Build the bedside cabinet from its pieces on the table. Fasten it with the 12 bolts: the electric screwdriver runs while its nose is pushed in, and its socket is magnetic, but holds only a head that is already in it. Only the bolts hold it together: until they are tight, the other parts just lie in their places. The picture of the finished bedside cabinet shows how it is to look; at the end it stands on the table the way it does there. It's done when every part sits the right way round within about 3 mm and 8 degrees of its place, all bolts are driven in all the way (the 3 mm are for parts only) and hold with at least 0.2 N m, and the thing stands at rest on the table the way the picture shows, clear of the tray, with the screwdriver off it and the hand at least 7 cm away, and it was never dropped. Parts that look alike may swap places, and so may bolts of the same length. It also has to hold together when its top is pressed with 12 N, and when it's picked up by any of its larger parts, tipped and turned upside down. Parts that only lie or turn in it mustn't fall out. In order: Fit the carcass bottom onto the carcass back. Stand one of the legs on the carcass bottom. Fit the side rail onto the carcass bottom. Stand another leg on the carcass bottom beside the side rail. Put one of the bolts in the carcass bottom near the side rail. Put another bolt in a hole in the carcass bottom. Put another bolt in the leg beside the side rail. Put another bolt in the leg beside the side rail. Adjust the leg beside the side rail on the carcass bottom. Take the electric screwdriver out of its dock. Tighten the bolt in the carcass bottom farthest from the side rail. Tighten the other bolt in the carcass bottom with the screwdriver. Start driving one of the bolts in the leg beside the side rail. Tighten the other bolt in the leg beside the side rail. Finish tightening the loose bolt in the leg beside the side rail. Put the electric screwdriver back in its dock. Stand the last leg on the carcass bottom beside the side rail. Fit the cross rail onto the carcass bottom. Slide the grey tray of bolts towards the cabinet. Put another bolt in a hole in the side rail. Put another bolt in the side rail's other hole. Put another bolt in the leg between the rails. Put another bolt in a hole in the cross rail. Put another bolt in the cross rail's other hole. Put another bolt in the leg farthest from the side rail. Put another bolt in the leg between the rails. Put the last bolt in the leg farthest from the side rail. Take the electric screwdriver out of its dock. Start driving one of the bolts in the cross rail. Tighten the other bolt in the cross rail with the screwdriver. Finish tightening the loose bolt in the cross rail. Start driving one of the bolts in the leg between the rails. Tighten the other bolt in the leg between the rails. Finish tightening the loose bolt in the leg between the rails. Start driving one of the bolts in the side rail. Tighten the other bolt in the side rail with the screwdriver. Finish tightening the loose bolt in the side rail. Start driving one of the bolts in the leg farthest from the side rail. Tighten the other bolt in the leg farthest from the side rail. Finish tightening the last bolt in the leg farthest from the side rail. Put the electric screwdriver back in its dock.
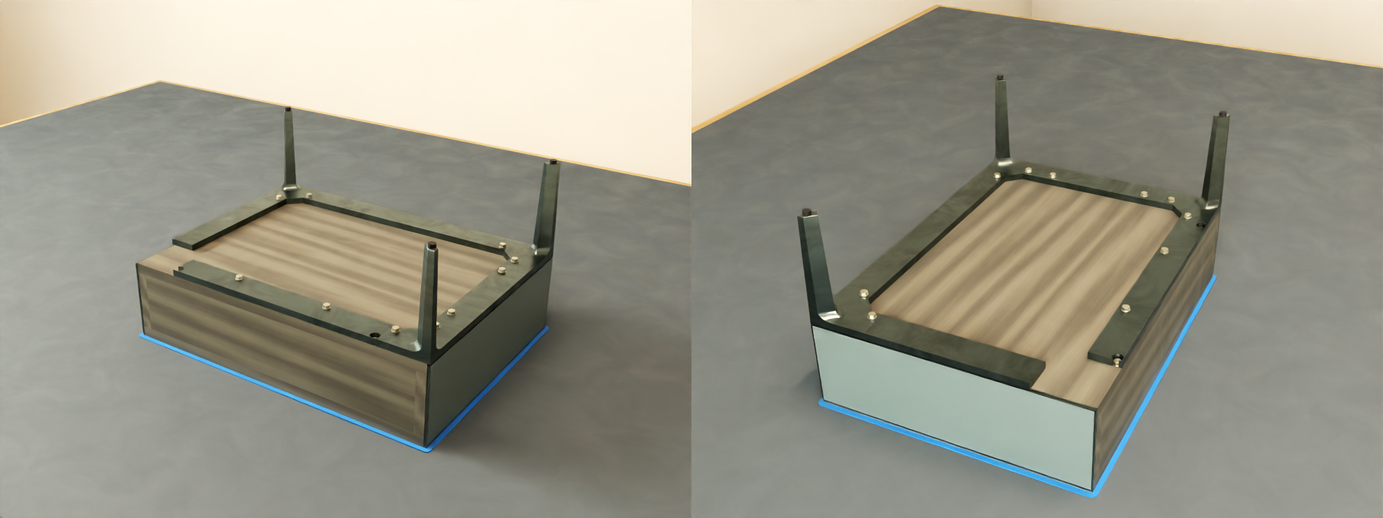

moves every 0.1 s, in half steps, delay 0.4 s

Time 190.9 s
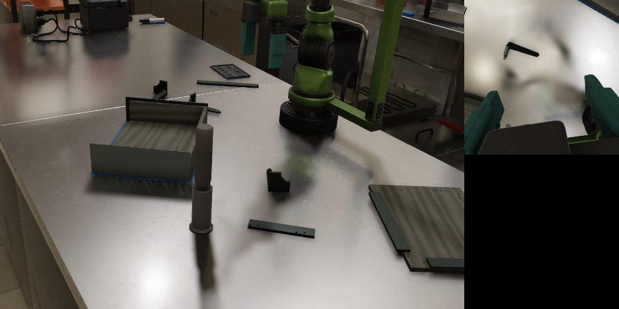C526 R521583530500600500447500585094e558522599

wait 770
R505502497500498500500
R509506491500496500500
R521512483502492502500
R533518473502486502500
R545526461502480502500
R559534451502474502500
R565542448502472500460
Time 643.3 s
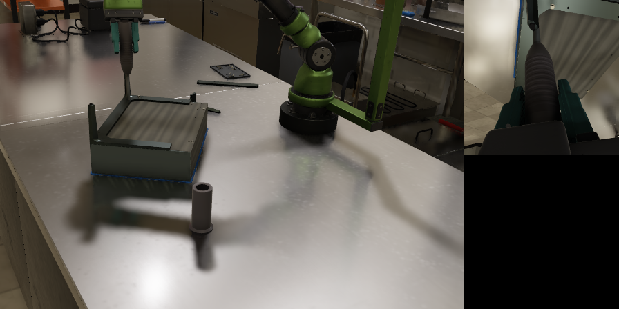C526 R439598582512590458596500529037e510545603

hold
R498516500
hold
hold
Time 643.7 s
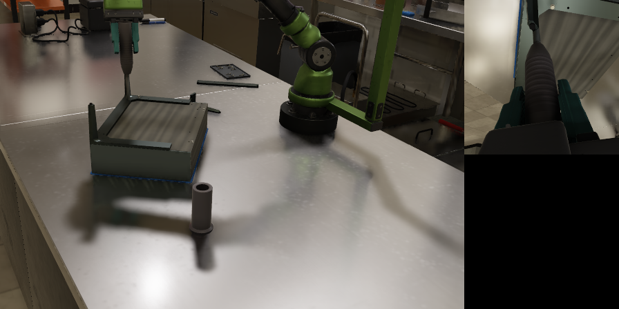C526 R439598582512590458596500529037e510545603

hold
hold
hold
hold
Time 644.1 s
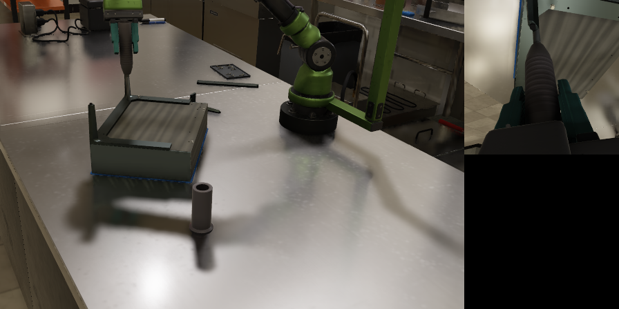C526 R439598582513590458596500529037e509545603

hold
R500514500
R500516500
hold
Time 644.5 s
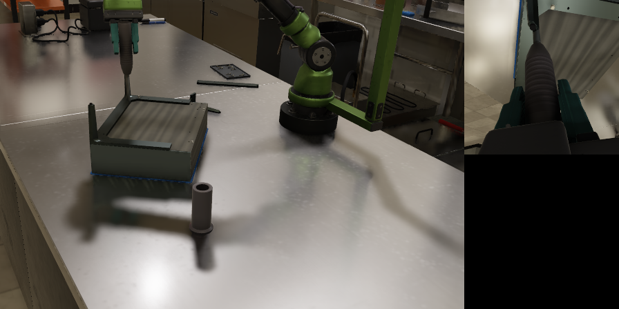C526 R439598582513590458596500529037e509545603

hold
hold
hold
hold
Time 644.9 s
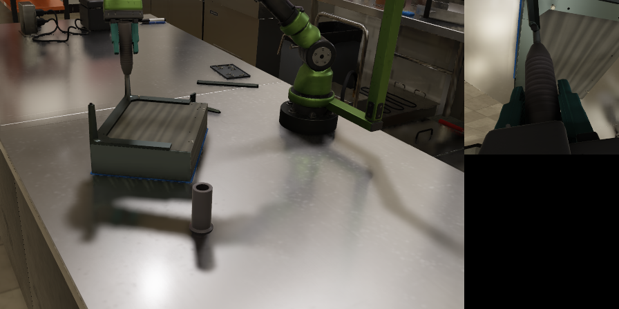C526 R439598582512590458596500529037e510545603

hold
hold
Re499502508
hold
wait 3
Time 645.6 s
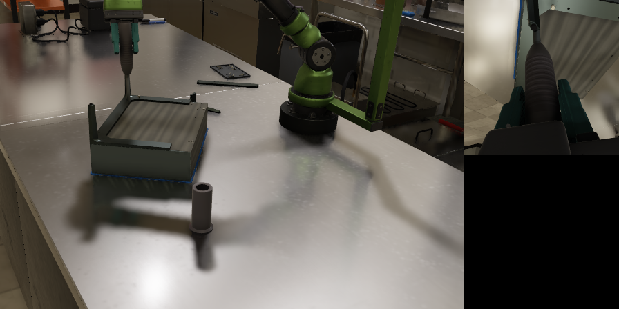C526 R439598582512590458596500529037e510545603

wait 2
R500512502
R500508502
R500494502
R500480502
R503474505
R507468507
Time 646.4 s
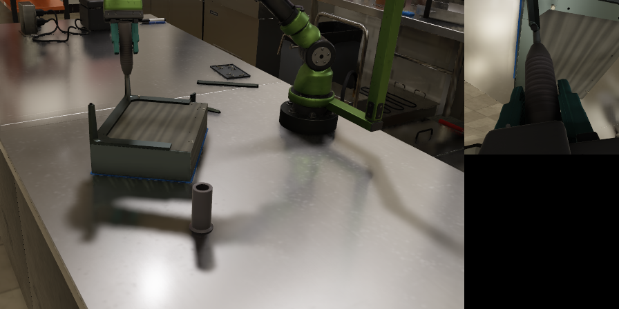C526 R439598582512590458596500529037e510545604

R516480515
R525494522
R525500522
R520502515
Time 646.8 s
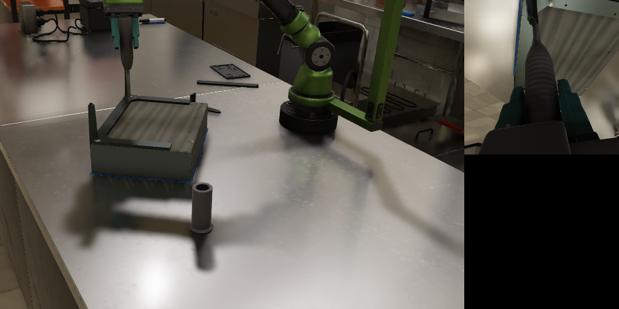C526 R440594582512590458596500529037e510544605

R513502508
hold
hold
hold
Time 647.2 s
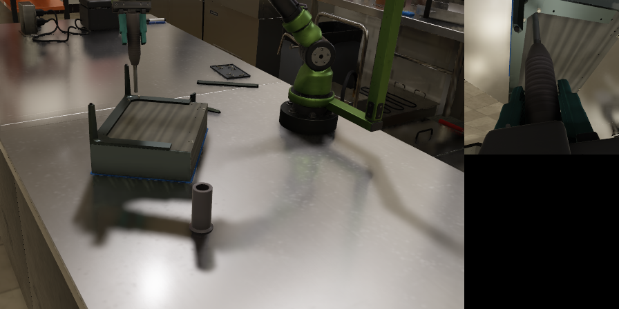C526 R444593586512590458596500529037e514540606

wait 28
R500502500
R500508500
R500512500
R500512500
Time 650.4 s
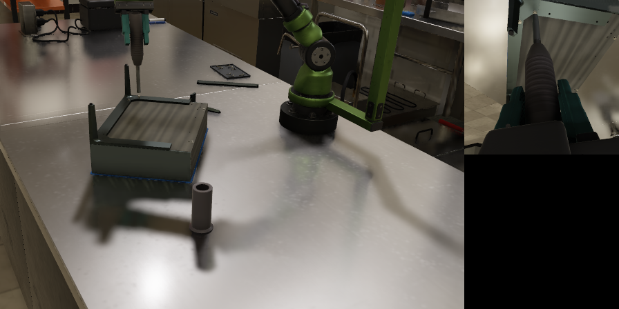C526 R445593587512590458596500529037e515539606

R500512500
R500514500
R500516500
hold
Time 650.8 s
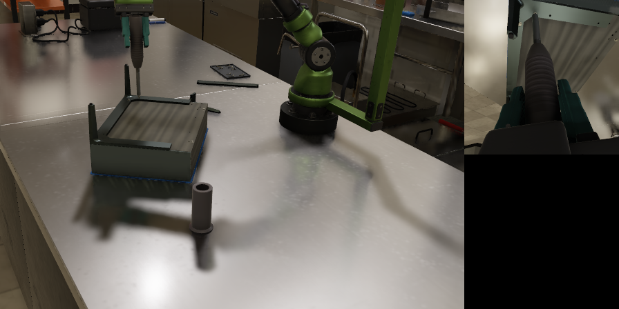C526 R445595587512590458596500529037e515539606

R500512500
R500512500
R500512500
R500514500
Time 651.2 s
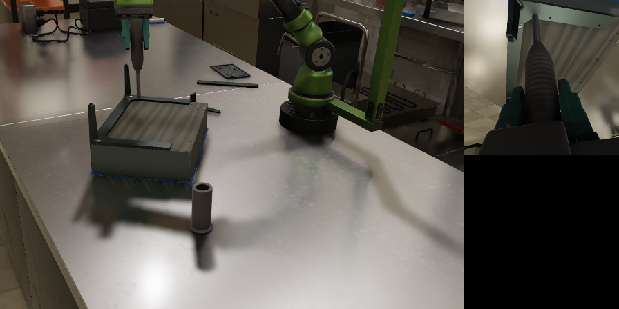C526 R445597587512590458596500529037e515539606

hold
R500516500
hold
hold
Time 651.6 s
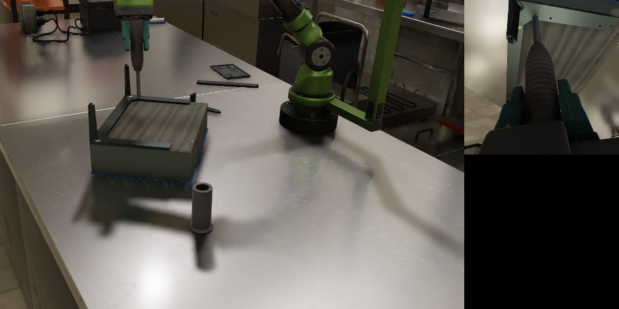C526 R445597587512590458596500529037e515539606

hold
hold
hold
hold
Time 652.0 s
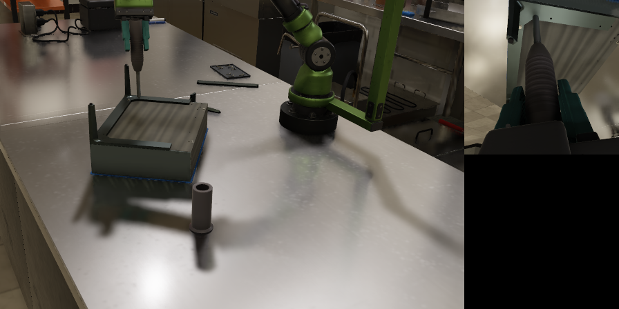C526 R445597587512590458596500529037e515539606

hold
R500516500
hold
R500516500
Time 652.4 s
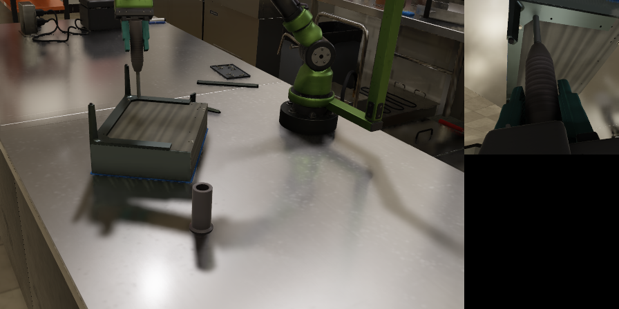C526 R445597587512590458596500529037e515539606

R502518500
hold
hold
R500518500
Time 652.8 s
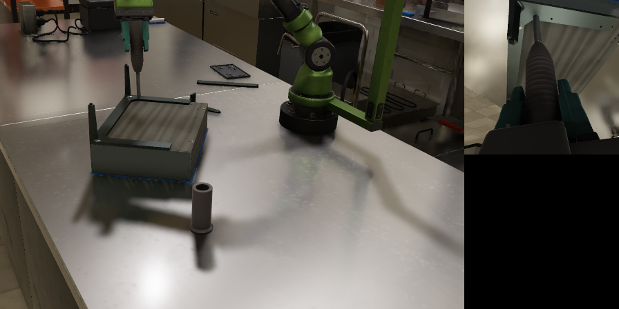C526 R445597587512590458596500529037e515539606

hold
hold
hold
R502518500
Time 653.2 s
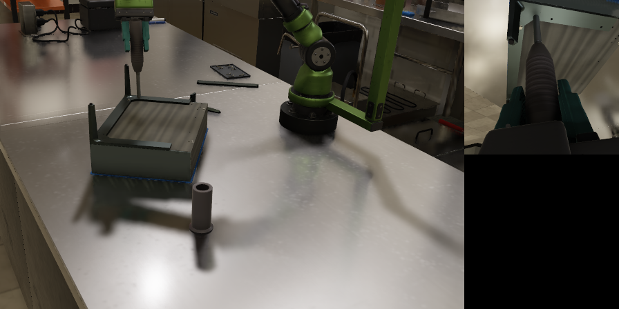C526 R445598587512590458596501529037e515539606

hold
hold
hold
hold
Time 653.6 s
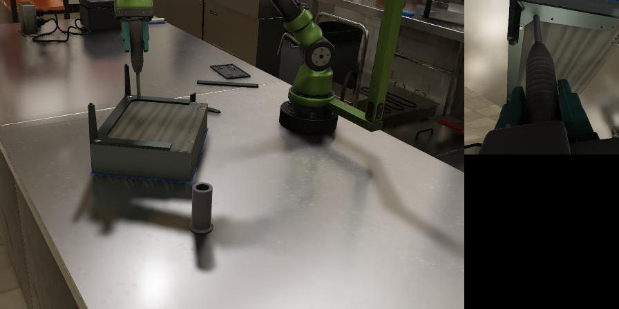C526 R445598587512590458596501529037e515539606

hold
hold
hold
hold
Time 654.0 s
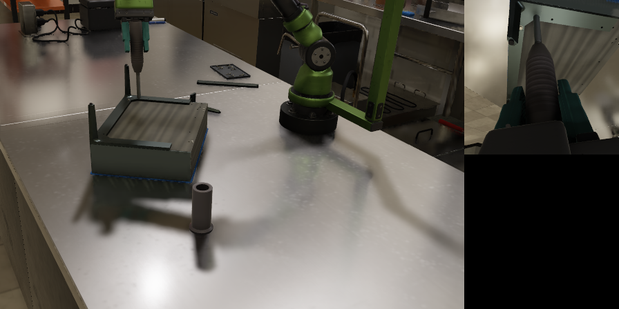C526 R445598587512590458596501529037e515539606

hold
hold
hold
hold
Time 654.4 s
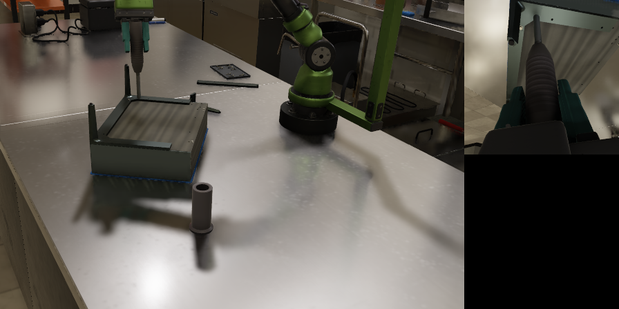C526 R445598587512590458596501530037e515539606

hold
R502518500
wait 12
R500516500
R502512502
R502506502
R500494502
R500482500
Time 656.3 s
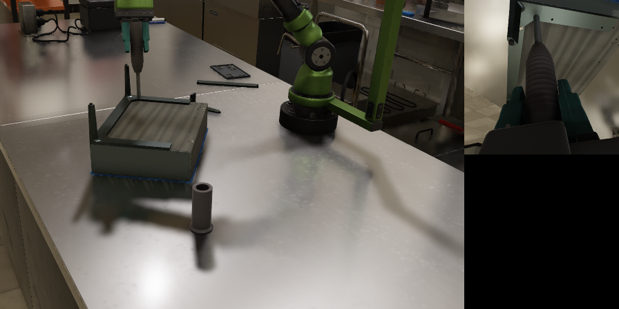C526 R445598587512590458596501529037e515539606

R504476499
R514468498
R532480493
R551492486
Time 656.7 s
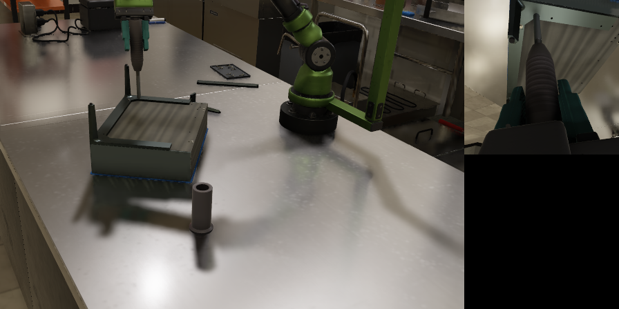C526 R445597587512590458596501529037e515539606

R568500481
R578504480
R582504479
R583500477
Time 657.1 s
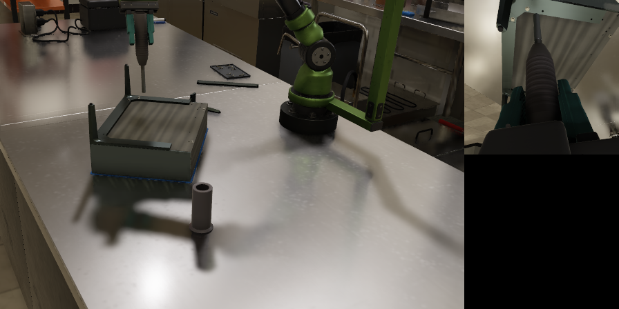C526 R450593586512590458596500529037e519536606

R583500475
R581502477
R576502480
R570500483
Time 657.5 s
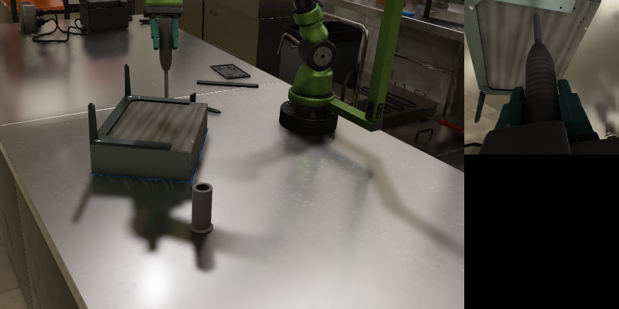C526 R467594581512590458596501529037e534528605

R553500486
R534502491
R517500497
hold
